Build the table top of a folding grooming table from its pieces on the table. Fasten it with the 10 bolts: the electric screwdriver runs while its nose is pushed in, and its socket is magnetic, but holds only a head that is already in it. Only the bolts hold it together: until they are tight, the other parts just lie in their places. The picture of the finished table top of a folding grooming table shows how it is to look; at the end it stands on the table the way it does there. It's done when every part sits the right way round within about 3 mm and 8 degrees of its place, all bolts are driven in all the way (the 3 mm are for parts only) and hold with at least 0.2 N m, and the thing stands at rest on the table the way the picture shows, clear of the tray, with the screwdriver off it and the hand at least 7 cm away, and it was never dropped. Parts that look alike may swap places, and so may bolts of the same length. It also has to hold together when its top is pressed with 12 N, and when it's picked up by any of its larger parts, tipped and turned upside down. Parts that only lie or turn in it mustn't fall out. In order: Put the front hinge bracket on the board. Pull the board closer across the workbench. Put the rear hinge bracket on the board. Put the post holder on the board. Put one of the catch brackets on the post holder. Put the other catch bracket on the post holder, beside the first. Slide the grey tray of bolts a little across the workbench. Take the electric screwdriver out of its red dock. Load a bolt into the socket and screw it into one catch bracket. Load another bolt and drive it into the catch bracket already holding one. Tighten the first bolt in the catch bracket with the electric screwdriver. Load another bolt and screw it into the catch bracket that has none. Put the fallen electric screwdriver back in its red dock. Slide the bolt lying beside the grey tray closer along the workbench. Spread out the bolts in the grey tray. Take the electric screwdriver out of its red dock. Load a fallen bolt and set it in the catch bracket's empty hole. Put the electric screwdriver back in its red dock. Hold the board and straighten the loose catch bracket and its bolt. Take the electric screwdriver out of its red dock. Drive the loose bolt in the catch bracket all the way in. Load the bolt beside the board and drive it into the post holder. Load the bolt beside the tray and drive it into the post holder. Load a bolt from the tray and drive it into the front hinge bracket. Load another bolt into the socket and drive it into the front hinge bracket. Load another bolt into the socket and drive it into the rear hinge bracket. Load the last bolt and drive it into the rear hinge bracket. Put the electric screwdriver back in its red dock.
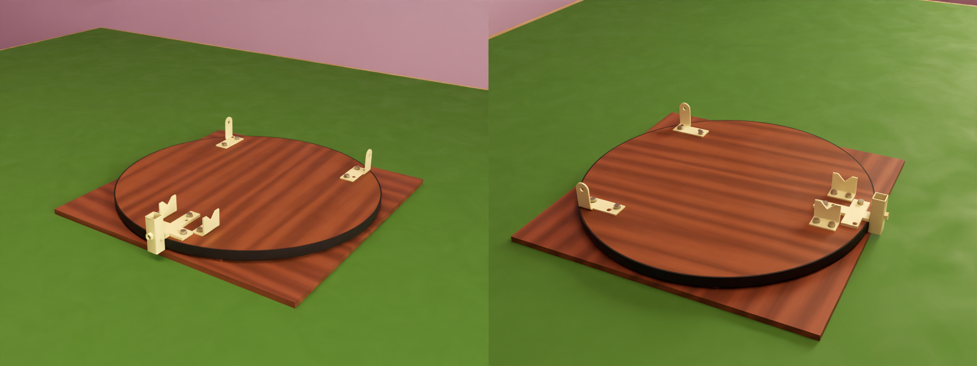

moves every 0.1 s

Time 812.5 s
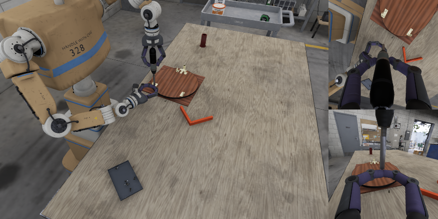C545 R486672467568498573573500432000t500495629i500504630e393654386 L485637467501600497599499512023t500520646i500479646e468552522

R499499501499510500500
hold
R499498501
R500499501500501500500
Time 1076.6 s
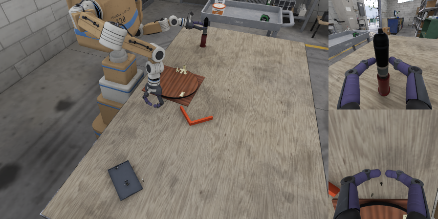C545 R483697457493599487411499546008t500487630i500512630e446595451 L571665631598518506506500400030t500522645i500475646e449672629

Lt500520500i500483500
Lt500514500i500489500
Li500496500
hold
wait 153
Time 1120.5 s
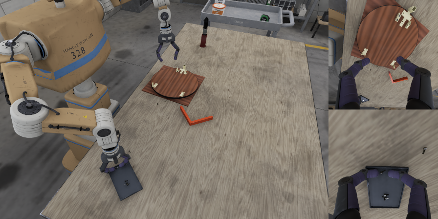C545 R449703367500600502587499550019t500482630i500518631e401610356 L503661517510599486599491509063t500540646i500460646e480578576

R499501501
hold
hold
Rt500504500i500495500
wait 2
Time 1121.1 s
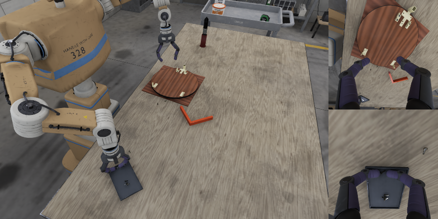C545 R449703367500600502587499550012t500485630i500514630e401610356 L503661517510599486599491509063t500540646i500460646e480578576

Rt500503500i500495500
Ri500495500
Rt500503501
Rt500503501i500496501
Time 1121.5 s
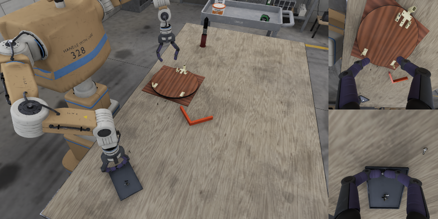C545 R449703367500600502586499550004t500488630i500509630e401610356 L503661517510599486599491509063t500540646i500460646e480578576

Rt500504501i500496501
R500499498t500499500i500499500
R501499494t500500499i500498498
R503500492
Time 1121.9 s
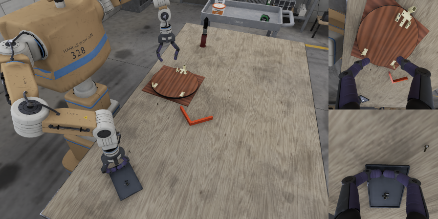C545 R449703365500600502587499550002t500489630i500507630e401610357 L503661517510599486599491509063t500540646i500460646e480578576

R504500491t500502499i500497499
R502499493t500501500i500499500
Rt500499501i500501501
R499499499t500497501i500503501
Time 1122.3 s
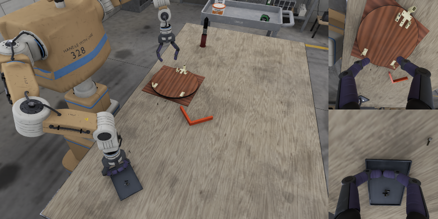C545 R450703363500600502586499550002t500489629i500507630e402610357 L503661517510599486599491509063t500540646i500460646e480578576

Rt500495501i500505501
Rt500489501i500512500
Rt500489501i500513500
Rt500490502i500512500
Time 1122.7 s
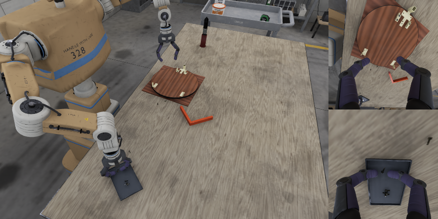C545 R450703363500600502586499550019t500481630i500517630e402610357 L503661517510599486599491509063t500540646i500460646e480578576

Rt500493501i500504500
Ri500499500
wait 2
Rt500499502
hold
R498499500500500500500t500500502
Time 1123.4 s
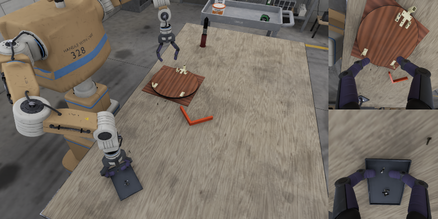C545 R451703363500600502586499550026t500476629i500519630e402610357 L503661517510599486599491509063t500540646i500460646e480578576

R498496500
R499491500t500500501
R499487500t500502500
R499486500t500504499
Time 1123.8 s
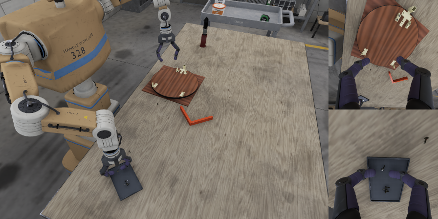C545 R450700362500600502586499550026t500477631i500519630e402608357 L503661517510599486599491509063t500540646i500460646e480578576

R499489500
hold
R499498501
hold
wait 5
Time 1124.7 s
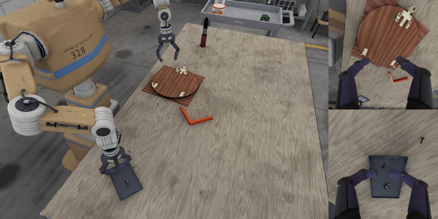C545 R450698362500600502586499550022t500480630i500519630e401607356 L503661517510599486599491509063t500540646i500460646e480578576

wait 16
R500499500t500499499
R504498495500502500500t500501499i500497499
R510498490500505500500
R516497486499507500500
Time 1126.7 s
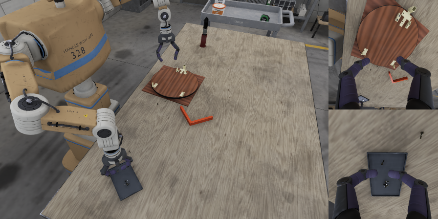C545 R453698360500600502588499547020t500480629i500517630e403607357 L503661517510599486599491509063t500540646i500460646e480578576

R519497483499508500500t500502500i500498500
R516498485499507499500
R511498489499506499500
R505498495t500500501i500502501
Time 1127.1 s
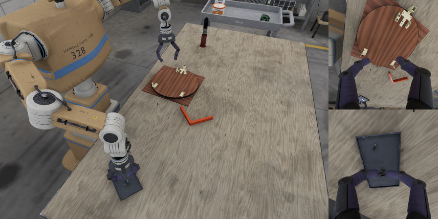C545 R460697354500600502593499538017t500482629i500516630e411607363 L503661517510599486599491509063t500540646i500460646e480578576

Ri500502501
hold
hold
hold
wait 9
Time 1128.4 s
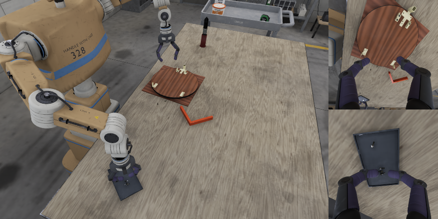C545 R461697353500600501593499537019t500482630i500517630e411607363 L503661517510599486599491509063t500540646i500460646e480578576

R498502501
R498508500
R497511499501500500500
R497509499
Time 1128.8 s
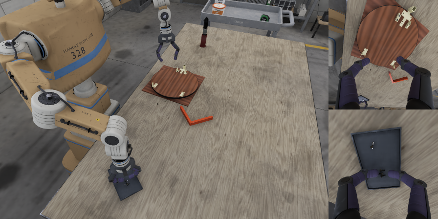C545 R460701353500600502593499537019t500482630i500517630e412609364 L503661517510599486599491509063t500540646i500460646e480578576

R498506500
R498504500
R498503500
hold
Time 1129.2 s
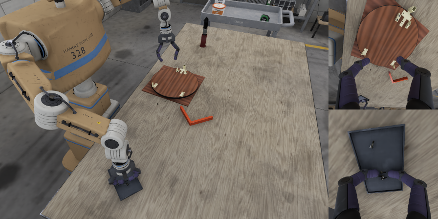C545 R460703352500600502593499537019t500482630i500517630e412611365 L503661517510599486599491509063t500540646i500460646e480578576

hold
Rt500505500i500496500
Ri500495500
hold
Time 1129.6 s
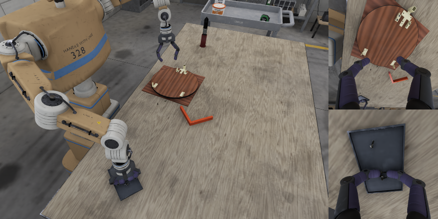C545 R460703352500600502593499537011t500486629i500514630e412611365 L503661517510599486599491509063t500540646i500460646e480578576

Rt500503500i500495500
Ri500496501
Rt500498500i500500501
Rt500499500i500498499
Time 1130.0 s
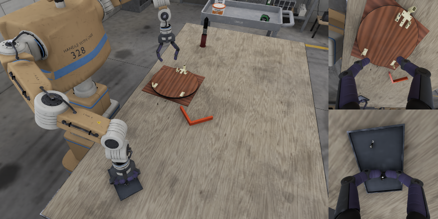C545 R461703352500600502593499537009t500486630i500512631e412611365 L503661517510599486599491509063t500540646i500460646e480578576

Rt500500499
Rt500502500i500497499
R497499504t500502500
R497499507
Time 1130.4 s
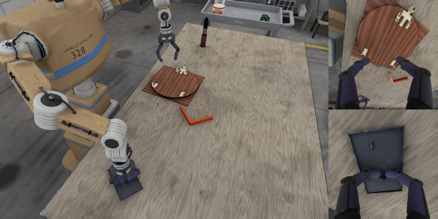C545 R460703353500600502593499537007t500487629i500511630e412611365 L503661517510599486599491509063t500540646i500460646e480578576

R497499510
R496499512e499497498
R496499513
R496498513
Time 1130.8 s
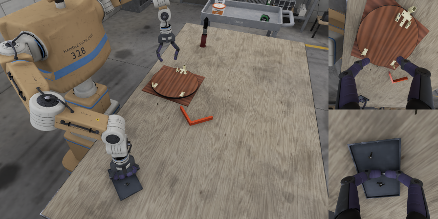C545 R459703358500600502593499537007t500487629i500511630e410610363 L503661517510599486599491509063t500540646i500460646e480578576

R496498511
R496499509
R497499506i500499499
R498498503t500499500i500501500
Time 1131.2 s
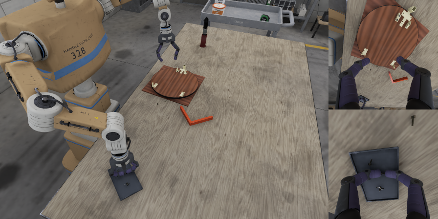C545 R458703361500600502593499537007t500487629i500511631e409610362 L503661517510599486599491509063t500540646i500460646e480578576

Rt500497500i500503500
Rt500494501i500505500
R499499501t500494500i500507500
Rt500496500
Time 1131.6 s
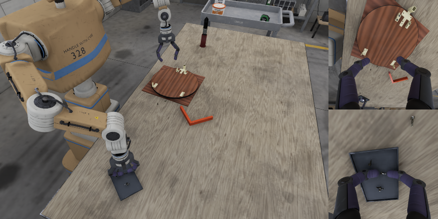C545 R458703361500600502593499537018t500482630i500517631e409610362 L503661517510599486599491509063t500540646i500460646e480578576

Rt500498500
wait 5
R499498501
R499497501
R499492501
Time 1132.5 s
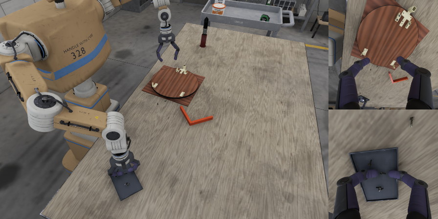C545 R458703361500600502593499537022t500480630i500519630e409610362 L503661517510599486599491509063t500540646i500460646e480578576

R499487500
R499485500
R499486500
R498491501
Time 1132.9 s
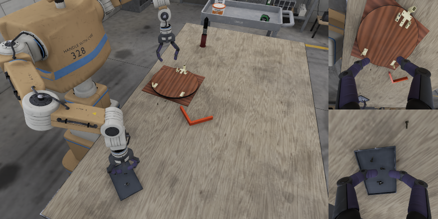C545 R458697361500600502593499537022t500480630i500519630e408607361 L503661517510599486599491509063t500540646i500460646e480578576

hold
hold
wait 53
R499498498t500502500i500499500
R500499493500498500500t500503499i500497499
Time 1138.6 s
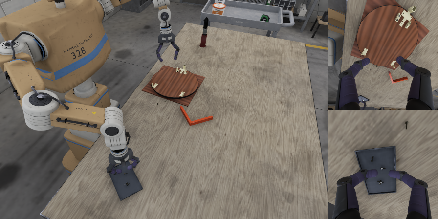C545 R458697361500600502593499537022t500481630i500519630e408607361 L503661517510599486599491509063t500540646i500460646e480578576

R501499487499495500500t500503499
R501499482499493500500t500500501i500499500
R501499481500493500500t500499501
R501499482500494500500
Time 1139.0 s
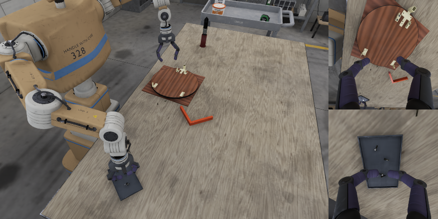C545 R459697355500600502590499544017t500483630i500517630e410606362 L503661517510599486599491509063t500540646i500460646e480578576

R500499487499495500500
R500499495
hold
hold
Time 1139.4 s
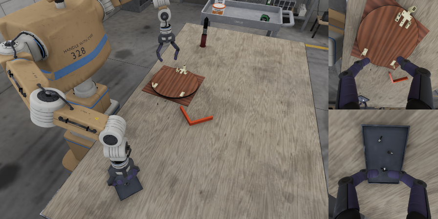C545 R460698350500600501587500549018t500482630i500517630e412607363 L503661517510599486599491509063t500540646i500460646e480578577

hold
hold
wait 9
R498501500
R499507500
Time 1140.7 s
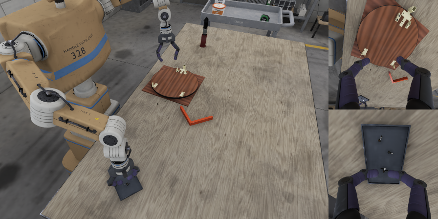C545 R460698350500600501587500549018t500482630i500517630e412607363 L503661517510599486599491509063t500540646i500460646e480578577

R499510501501500499500
R499508501
R499505500
R498504501
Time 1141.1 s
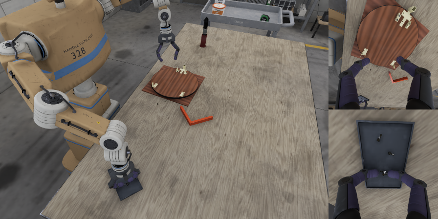C545 R460702350500600502587499549018t500482630i500517630e413609365 L503661517510599486599491509063t500540646i500460646e480578577

R498502501
hold
hold
Rt500505500i500496501
hold
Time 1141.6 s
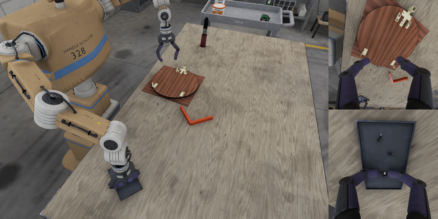C545 R460703350500600502587499549015t500484630i500516631e413610365 L503661517510599486599491509063t500540646i500460646e480578577

Rt500505500i500495500
Rt500504500i500494500
Ri500494500
Rt500499499i500499499
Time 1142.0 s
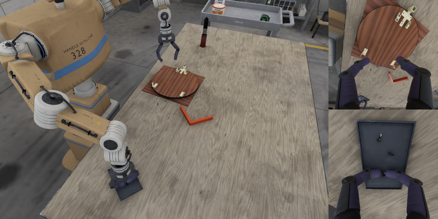C545 R460703350501600502587499549007t500488631i500511632e413610365 L503661517510599486599491509063t500540646i500460646e480578576

Rt500500498i500497497
hold
Rt500503499i500497499
hold
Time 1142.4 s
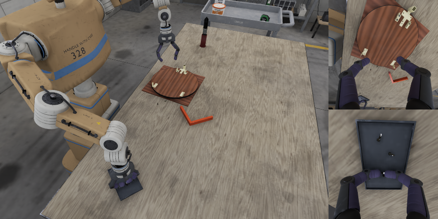C545 R460703350501600502587499549007t500487630i500510630e413610365 L503661517510599486599491509063t500540646i500460646e480578576

hold
R496499503
R493499506
R490499508
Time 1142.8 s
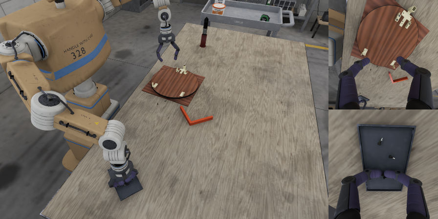C545 R459703351501600502587499549003t500489629i500509630e411610363 L503661517510599486599491509063t500540646i500460646e480578576

R488498508i500498499
R489498508i500498500e493496494
R501499499t500501500
hold
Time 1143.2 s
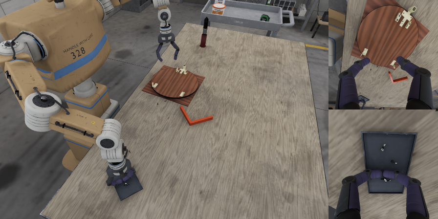C545 R458703352501600502587498549001t500490629i500507630e408609361 L503661517510599486599491509063t500540646i500460646e480578577

Rt500501500i500498500
Rt500501500
Rt500501500
Rt500502500
Ri500499500
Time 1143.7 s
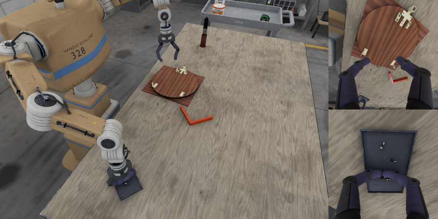C545 R458703352501600502587499549000t500491629i500506630e409609362 L503661517510599486599491509063t500540646i500460646e480578576

Ri500498499
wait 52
R499497501
R499495501
R499492500i500499499
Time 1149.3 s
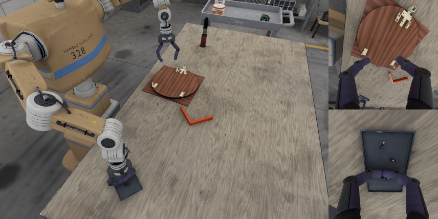C545 R458702352500600502587499549000t500492629i500506630e409608362 L503661517510599486599491509063t500540646i500460646e480578576

R500490499t500497500i500503500
R502489498t500493501i500509501
R504490496499500500500t500491501i500511501
R504492496t500493500
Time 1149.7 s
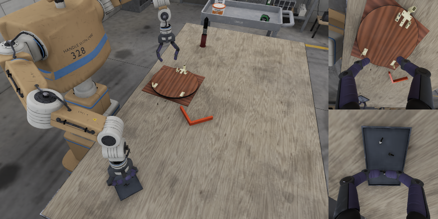C545 R460698350501600501587499549013t500484630i500514630e410606362 L503661517510599486599491509063t500540646i500460646e480578576

R503494497
R502496498
R500497499i500501500
hold
hold
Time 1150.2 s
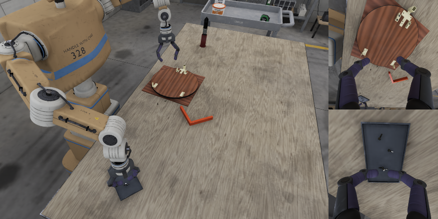C545 R461697349500600501587499549019t500482630i500517631e412606364 L503661517510599486599491509063t500540646i500460646e480578576

hold
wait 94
R498500501500499500500
R497503500500497500500
R497505499500495500500
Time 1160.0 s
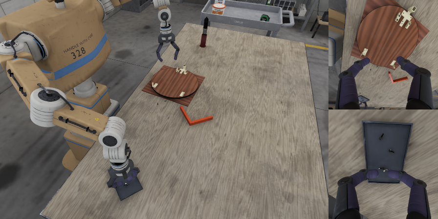C545 R460699349500600501586499552019t500482630i500517631e412606364 L503661517510599486599491509063t500540646i500460646e480578576

R497507499500494500500
R497509500500495501500
R497508501500497500500
R498505502
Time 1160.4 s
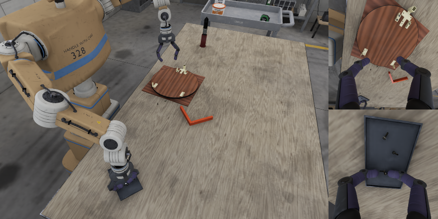C545 R460702348500600501582499557019t500482630i500517631e413609365 L503661517510599486599491509063t500540646i500460646e480578576

R497503501
R498501501
hold
Rt500505500i500495500
hold
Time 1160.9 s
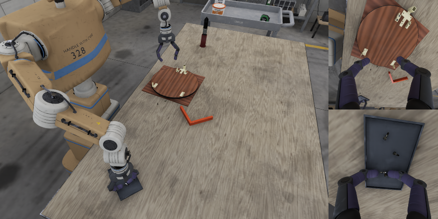C545 R460703348500600501582499557017t500483630i500517630e413609365 L503661517510599486599491509063t500540646i500460646e480578576

hold
Rt500503501i500496501
Ri500496501
Rt500498500i500500501
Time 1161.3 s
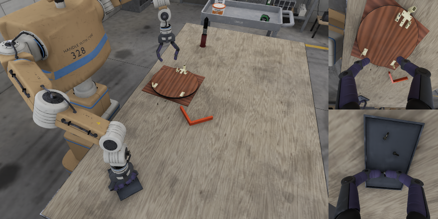C545 R460703348500600501582499557008t500487630i500512631e413609365 L503661517510599486599491509063t500540646i500460646e480578576

Rt500499499i500498498
Rt500500499
Rt500502500i500497499
R496499504t500502500
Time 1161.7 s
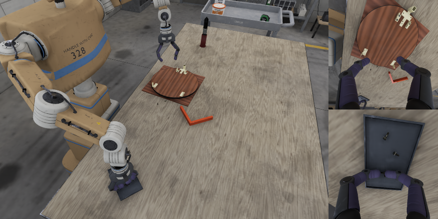C545 R460703348500600501582499557008t500486629i500511629e413609365 L503661517510599486599491509063t500540646i500460646e480578576

R493499507
R491498509
R490498509
R491498508t500502499
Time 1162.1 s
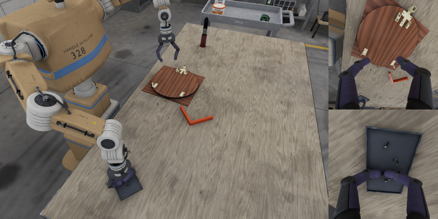C545 R457703352500600501582499557005t500488629i500509630e409609361 L503661517510599486599491509063t500540646i500460646e480578576

R492498507t500501500i500498500
R495498505t500499500i500502500
R497499503t500495501i500507501
Rt500492501i500510501
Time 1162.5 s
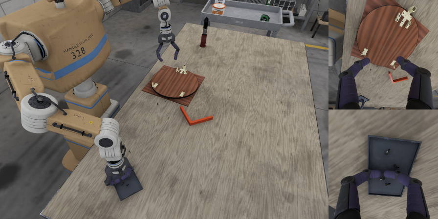C545 R455703353500600501582499557007t500487629i500510630e406609360 L503661517510599486599491509063t500540646i500460646e480578576

Ri500509501
Rt500495501
Rt500497501
hold
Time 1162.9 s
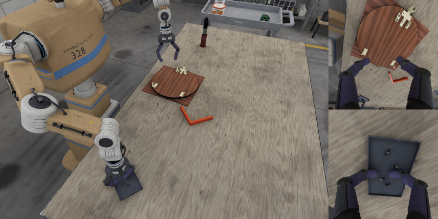C545 R455703354500600501582499557022t500480630i500519631e406609360 L503661517510599486599491509063t500540646i500460646e480578576

Rt500498501
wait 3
R499497500
R499492500
R499487501
